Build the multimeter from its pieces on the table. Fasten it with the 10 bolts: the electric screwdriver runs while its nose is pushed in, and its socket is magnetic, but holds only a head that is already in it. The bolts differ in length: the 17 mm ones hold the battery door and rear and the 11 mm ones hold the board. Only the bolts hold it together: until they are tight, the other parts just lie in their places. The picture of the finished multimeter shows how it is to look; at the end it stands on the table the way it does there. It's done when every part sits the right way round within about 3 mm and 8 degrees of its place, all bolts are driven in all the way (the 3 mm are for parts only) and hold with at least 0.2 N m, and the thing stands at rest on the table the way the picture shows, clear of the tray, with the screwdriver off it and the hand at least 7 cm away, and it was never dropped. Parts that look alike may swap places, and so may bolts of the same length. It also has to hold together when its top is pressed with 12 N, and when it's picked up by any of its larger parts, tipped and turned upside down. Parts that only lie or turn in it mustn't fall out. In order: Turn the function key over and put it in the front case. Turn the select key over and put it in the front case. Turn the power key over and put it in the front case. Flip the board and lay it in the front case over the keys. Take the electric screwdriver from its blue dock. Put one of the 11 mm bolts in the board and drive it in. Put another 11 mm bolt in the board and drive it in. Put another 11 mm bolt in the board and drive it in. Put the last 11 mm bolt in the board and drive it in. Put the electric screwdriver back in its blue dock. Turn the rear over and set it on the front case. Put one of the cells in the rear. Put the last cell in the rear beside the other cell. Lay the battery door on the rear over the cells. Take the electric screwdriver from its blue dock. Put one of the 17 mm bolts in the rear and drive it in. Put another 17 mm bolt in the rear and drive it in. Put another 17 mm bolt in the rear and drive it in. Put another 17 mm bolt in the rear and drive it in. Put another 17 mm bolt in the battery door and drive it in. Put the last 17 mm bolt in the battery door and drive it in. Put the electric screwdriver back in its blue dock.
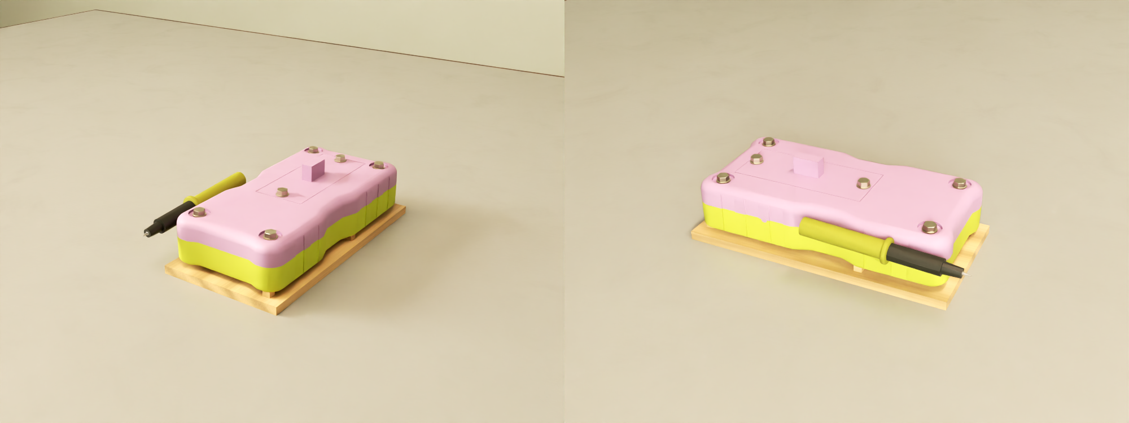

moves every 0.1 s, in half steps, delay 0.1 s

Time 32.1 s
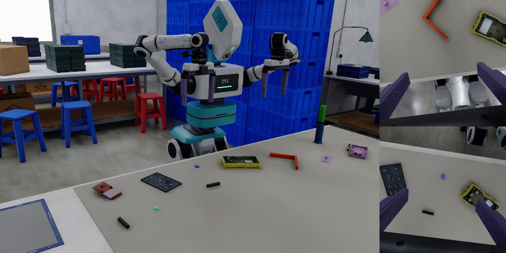C518 R508585604498600500583501556128e446529642 L601585652499600501417499444128e637543712

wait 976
R500498500 L500498500
R500488500e500488500 L500488500e500488500
R500472500e500472500 L500472500e500472500
R500460500e500458500 L500460500e500458500
R500450500e500448500 L500450500e500450500
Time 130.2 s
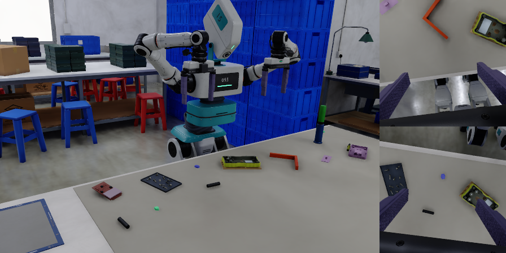C518 R508582603498600500583501556128e446526642 L601582652499600501417499444128e637540712

R500442500e499440498 L500442500e502442499
R500438500e497436497 L500438500e502436499
R500438500e496430495 L500438500e506434498
R500440500e493428492 L500440500e509434497
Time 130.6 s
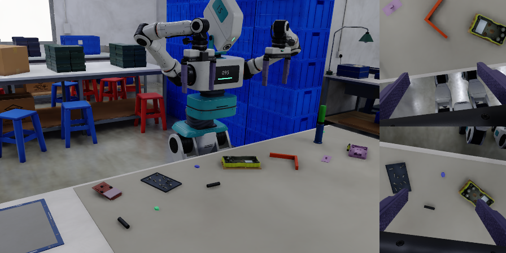C518 R509569603499600500583501556128e447514643 L601569652498600501417499444128e636528713

R500446500e489432489 L500446500e513438495
R500456500e488438485 L500456500e515446494
R500468500e486448486 L499468498e517458494
R500482500e486464486 L499482498e517472494
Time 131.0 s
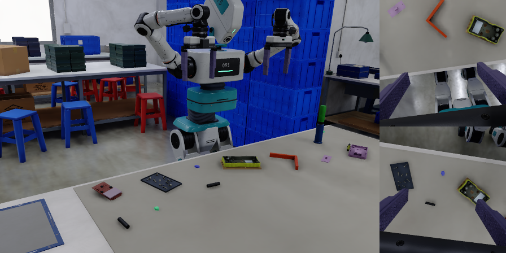C518 R508557603499600500583501556128e448503644 L601557652499600500417499444128e635516713

Re489480489
hold
hold
hold
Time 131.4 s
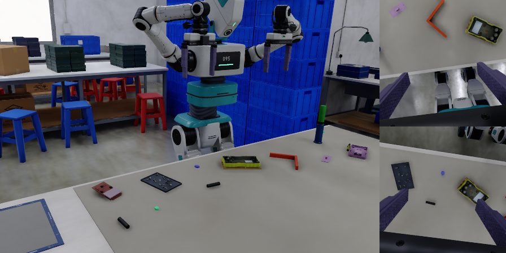C518 R508555603498600500583501556128e446499642 L601555652499600501417499444128e637512712

R500498500
hold
hold
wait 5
R493502498500504500500
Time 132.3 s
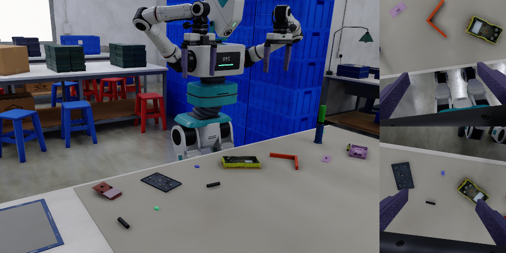C518 R508555603498600500583501556128e446499642 L601555652499600501417499444128e637512712

R483504494499508498500
R471510491501514497500
R460516489501522497500
R450522487503528497500
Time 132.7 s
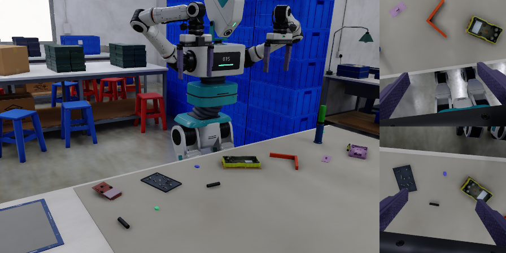C518 R504556602500600501587500549128e443501643 L601555652499600501417499444128e637512712

R442530487504532494500e455534510
R439542491504534494500
R440552494507536495500
R446564499511538494500
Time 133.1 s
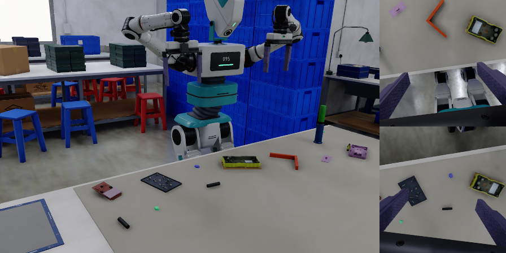C518 R492564600505600503597495525128e433509645 L601555652498600501417499444128e637512712

R457576505514538493500
R473586512517536494500
R492592518518532496500
R510594522518530496500e482590487
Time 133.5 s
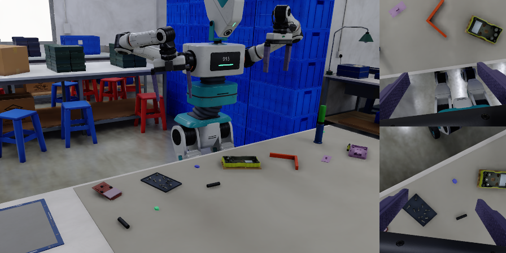C518 R484582601513598512599488496128e422526645 L601555652499600501417499444128e637512712

R527590522518530496500e494598479
R539580518517532500500
R545568511514536503500e517574470
R550560507511538507500e523560470 Le504502499
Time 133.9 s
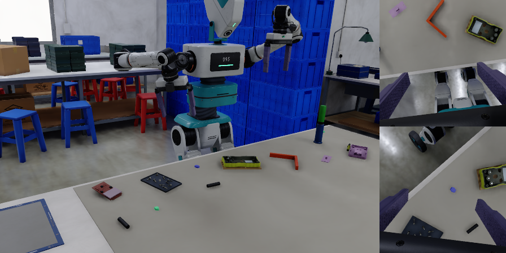C518 R491600605519596521595488471128e421546641 L601555652499600501417499444128e637512712

R557552504510538509500e532550467
R567548503509538512500e542546459 Le500504500
R567542503505532513500e544532458
R563530502500528513500e546522462
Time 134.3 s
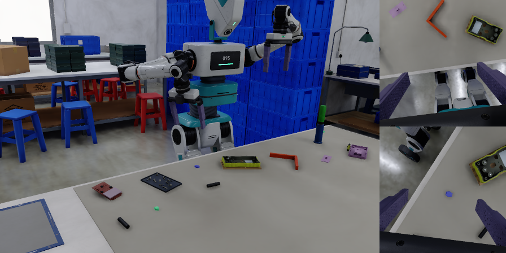C518 R504612605517596523584498445128e428558633 L601555652499600501417499444128e638512712

R561524503499526513500e546512464
R556520502496524512500e546504464
R552514498492522514500e547498465
R547508495490520512500e546492470
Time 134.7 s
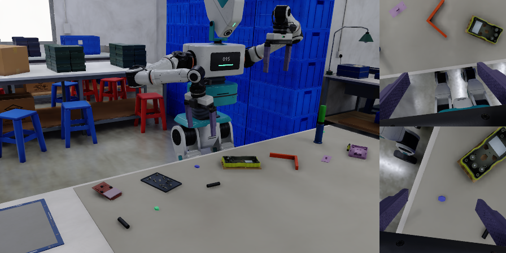C518 R517617605511598519571505430128e438562624 L601555652499600501417499444128e637513712

R541506495489518511500e542488474
R533504496488514509500e537486478 L501502502
R528502494488512509500e534484481
R523500494488512507500
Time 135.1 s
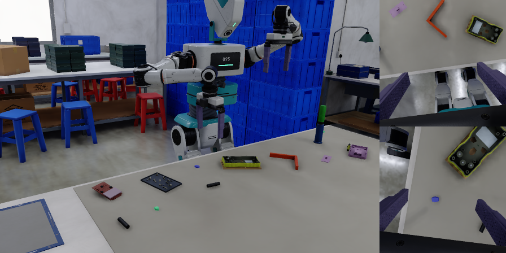C518 R526618604504599510562505421128e448559618 L601555652499600501417499444128e637513712

R517498494491510505500e524488489
R511498496493506505500
R507500495494504502500
R504500499
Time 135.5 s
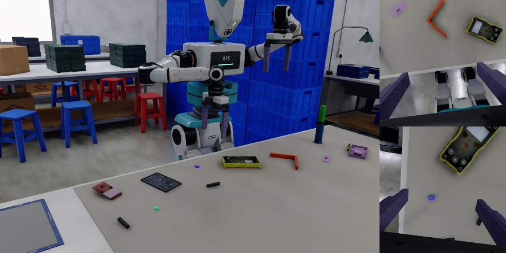C518 R529618602500600503556502417128e454557615 L601555652499600501417499444128e638512712

hold
hold
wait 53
L503502503500498500460
L516514513500494500460e512498521
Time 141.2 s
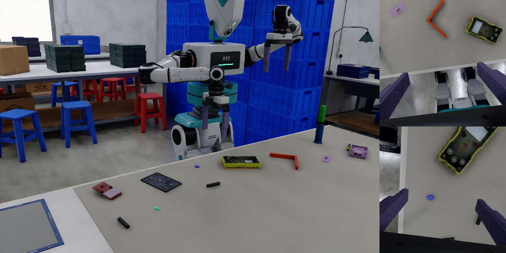C518 R530618602500600502556502417128e454557615 L601555652499600501417499444128e638512712

Re500492500 L531528525500488500460e524498540
L547542540500480500500
L560554552500476500460
L566560557500474500460
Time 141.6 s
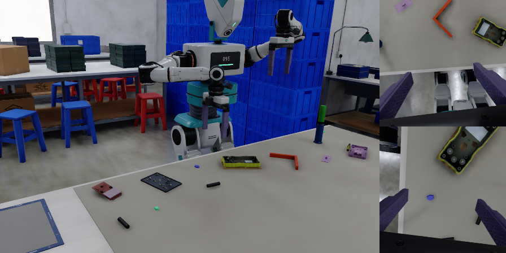C518 R530618602500600502556502417128e454556615 L607561657499600500423499437104e643513720

L564562557501474502460e544534573
L563560555501474502467
L566560557502472499500
L568560556502472499500
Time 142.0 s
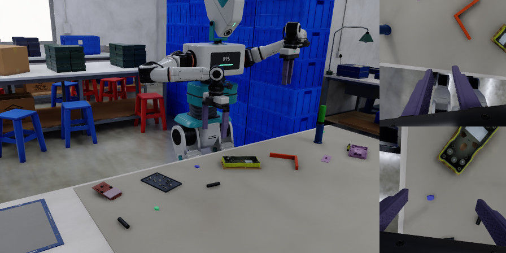C518 R530618602500600502556502417128e454556615 L622574669498600500437498423033e654521736

L565558555500474500500
L565558555500474500500
L565558555502474499500e509534571
L564560557502474499500
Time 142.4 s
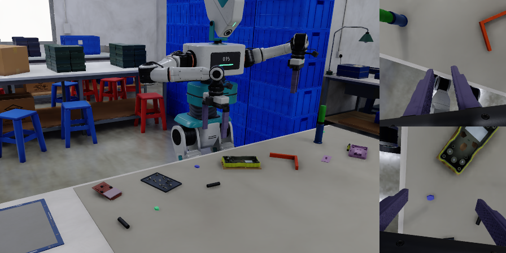C518 R530618602500600502556502417128e454556615 L636588681498600499454498411033e659531752

L562558558499474498500
L564560557500474500500
L566560557502474499500
L566560557502474499500
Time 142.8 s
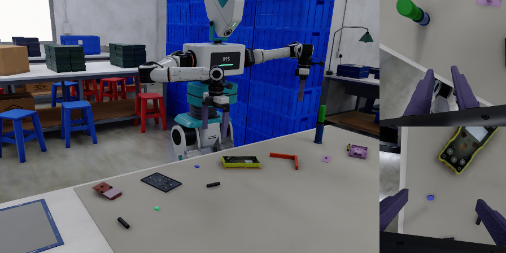C518 R530618602500600502556502417128e454556615 L650601693498600499473498404033e659539768

L563558555499474498500
L565558555499472498500
L565558555502472499500
L565558555502474499500
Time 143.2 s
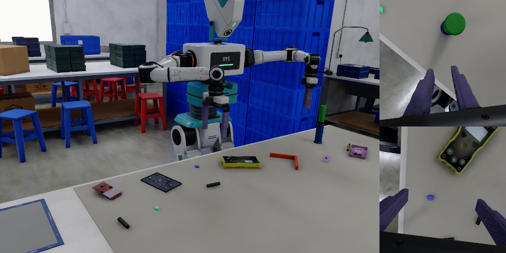C518 R530618602500600502556502417128e454556615 L665614705498600499493499400033e657546780

L565558555499474498500
L564558557499474498500
L563558555500474500500
L565558555500474500500
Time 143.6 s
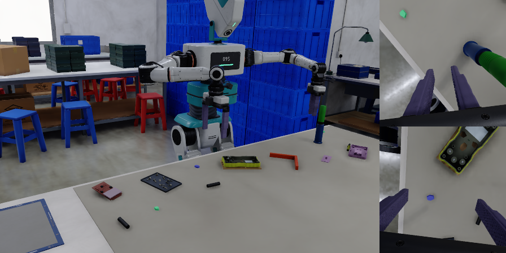C518 R530618602500600502556502417128e454556615 L679627717498600499514499401033e654550787

L565560555499472498500
L563560555499472498500
L563558555501474497500
L565558555501474497500
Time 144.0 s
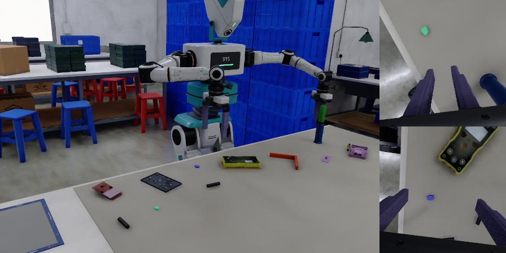C518 R530618602500600502556502417128e454556615 L694640729498600499534499406033e653551788

L563556554499476498500
L552544543499480498500
L536530529499486498500e509500478
L518516513
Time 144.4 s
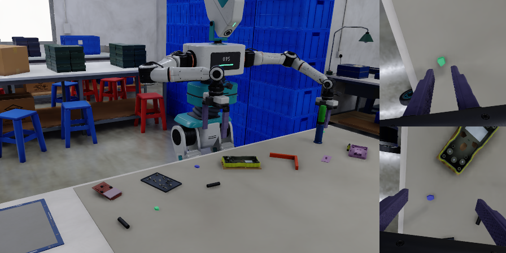C518 R530618602500600502556502417128e454556615 L707652740499600499551499414033e655553784

L506504504501498497500
L500500500
L500498500500500500500
hold
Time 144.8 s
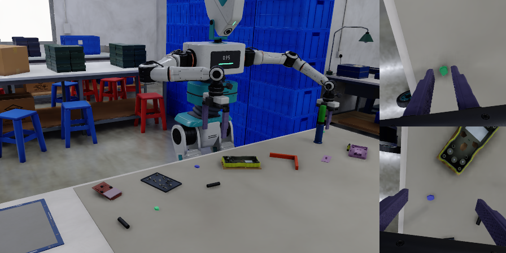C518 R530618602500600502556502417128e454555615 L710654742500600499553499415033e656553782

hold
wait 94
L499502498
L497508499
L495514498
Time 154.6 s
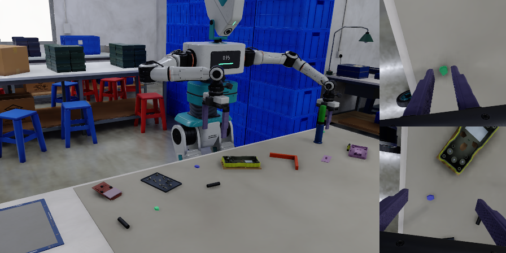C518 R530618602500600502556502417128e454555615 L710654742499600499553499415033e656553782

L495518498500498500500
L497518499
L500514500
L500510500
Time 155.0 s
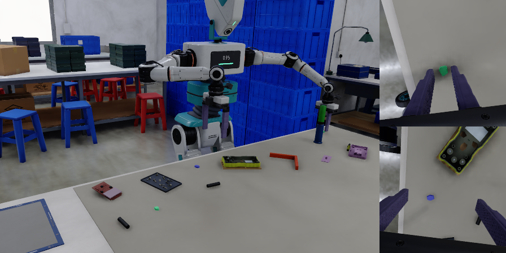C518 R530618602500600502556502417128e454555615 L709658741499600499554499416033e656554781

L500506500
hold
hold
L499500498
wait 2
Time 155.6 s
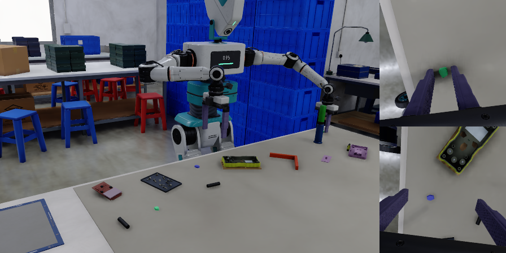C518 R530618602500600502556502417128e454555615 L709659741499600499554499416033e657554780

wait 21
L500500500500500500497
L500500500500500500496
L500500500500500500509
L500500500500500500497
L500500500500500500497
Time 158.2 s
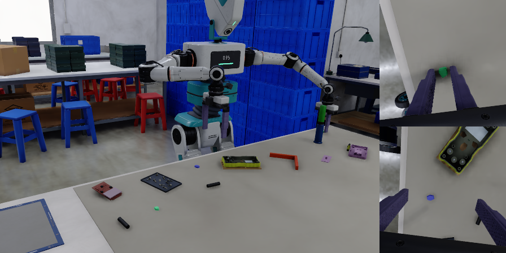C518 R530618602500600502556502417128e454555615 L709659741499600499554499416029e657554780

L500500500500500500497
L500500500500500500497
hold
hold
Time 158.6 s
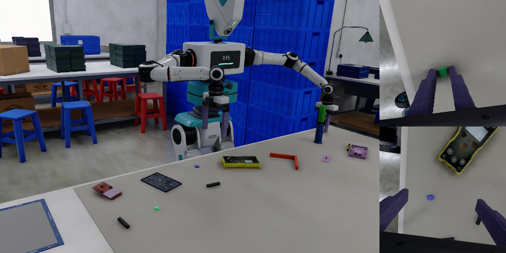C518 R530618602500600502556502417128e454555615 L709659741499600499554499416026e657554780

hold
hold
L500500500500500500497
hold
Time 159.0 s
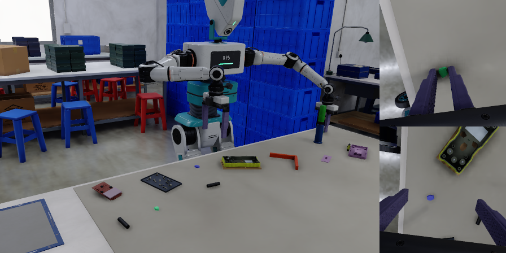C518 R530618602500600502556502417128e454555615 L709659741499600499554499416020e657554780

L500500500500500500497
hold
L500500500500500500497
hold
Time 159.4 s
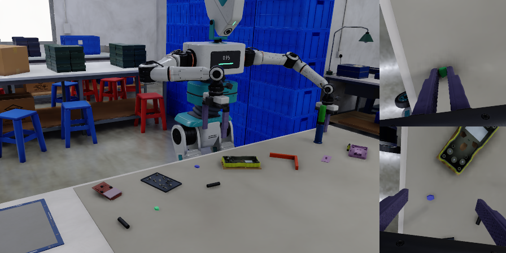C518 R530618602500600502556502417128e454555615 L709659741499600499554499416014e657554780

L500500500500500500497
hold
hold
L500500500500500500496
L500500500500500500509
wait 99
L500500500500500500514
L500500500500500500505
hold
hold
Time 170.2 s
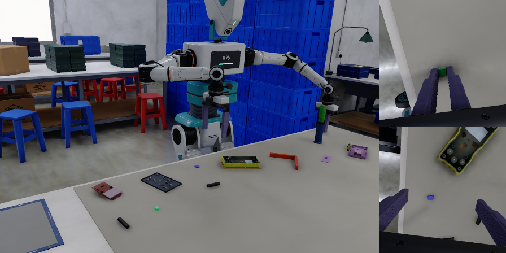C518 R530618602500600502556502417128e454555615 L709659741500600499554499416027e657554780

L500500500500500500497
hold
hold
hold
hold
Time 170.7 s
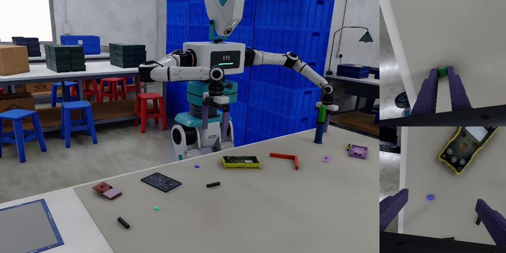C518 R530618602500600502556502417128e454555615 L709659741500600499554499416019e657554780

L500502500500500500497
hold
hold
L500500500500500500509
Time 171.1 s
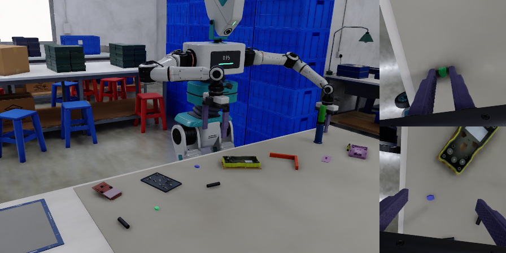C518 R530618602500600502556502417128e454555615 L709659741499600499554499416025e657554780

L500500500500500500497
hold
hold
L500500500500500500496
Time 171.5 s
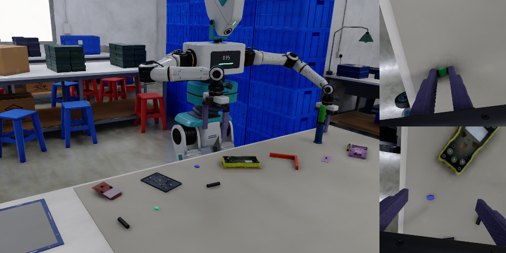C518 R530618602500600502556502417128e454555615 L709659741499600499554499416019e657554780

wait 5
L500500500500500500504
hold
hold
hold
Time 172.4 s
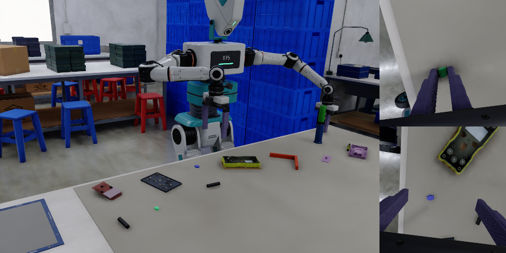C518 R530618602500600502556502417128e454555615 L709659741499600499554499416022e657554780

L500500500500500500497
hold
hold
hold
hold
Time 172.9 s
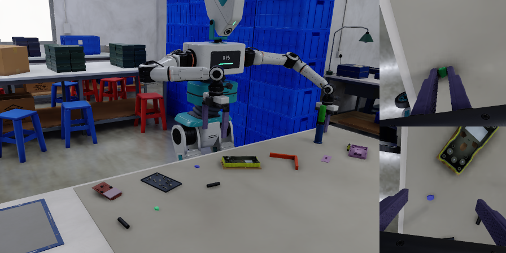C518 R530618602500600502556502417128e454555615 L709659741499600499554499416019e657554780

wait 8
L500500500500500500497
L500500500500500500496
L500500500500500500509
L500500500500500500497
hold
hold
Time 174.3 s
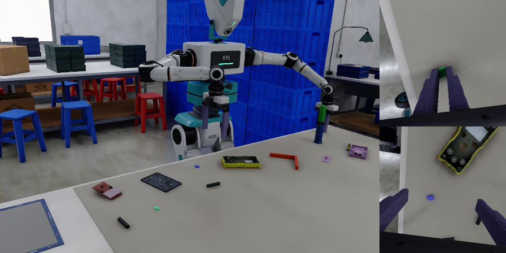C518 R530618602500600502556502417128e454555615 L709659741499600499554499416015e657554780

hold
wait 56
R503500501502500499460 L500496500
R514502508505500492460 L500486500
R526504518513500482460 L495476498
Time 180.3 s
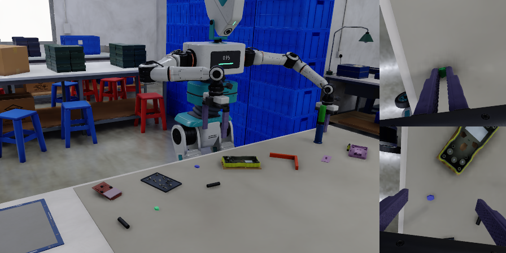C518 R530618602500600503556502417128e454555615 L709659741499600499554499416014e657554780

R541506530521500471500 L475470490496496506500
R552506536525500463460 L450468480492492512500
R556506537526500461460 L424478467489488517500
R556504537528500460460 L406488460486484520500
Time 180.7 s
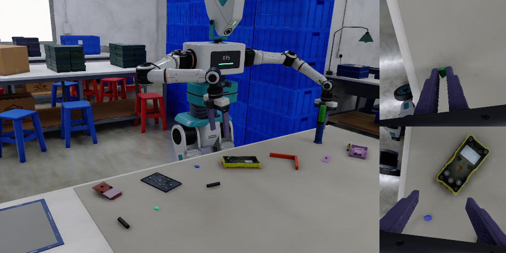C518 R538619608520597516556502417082e450558617 L703653739496600495556499417014e655552785

R556502537528500460471 L399490457483482523500
R556500537528500460500 L396490455481482524500
R556500535528502460500 L396490455481482522500
R556500535528502462500 L398486455480482520500
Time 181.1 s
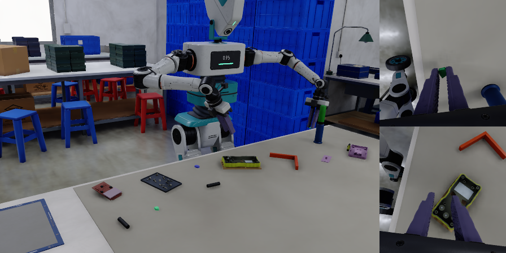C518 R550619616547581535557502418032e447563620 L682650729481597482567499425014e651551792

R554498535528500460500 L399484452480482520500
R551498534526500461500 L402486449478486521500
R551498534526502461500 L409484438476494522500
R551498534528502462500 L418480428476500522500
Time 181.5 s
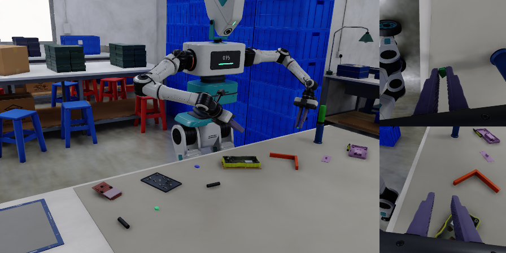C518 R562619623568555549557502418032e447571622 L660647719471589465575499434014e647550799

R550496532528500462500 L423476420474506522500
R550496531526502461500e530564519 L428474416474508522500
R548496531527502462500 L429472413475508524500
R545494530524502466500 L430470415477510524500
